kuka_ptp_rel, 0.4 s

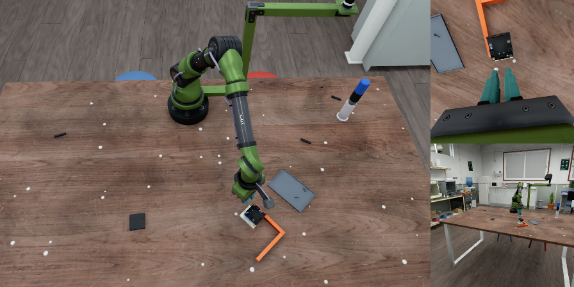R joints -41 35 -27 89 -141 -68 -15, 443 193 112, 4 7 -100, 66 -75 -2, 14. Camera 773 56 1013, -51 4 -86, 4 100 2

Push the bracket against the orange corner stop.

PTP_REL {A1 -0.23, A2 3.00, A3 -0.27, A4 -0.11, A5 -1.20, A6 -0.11, A7 0.22}
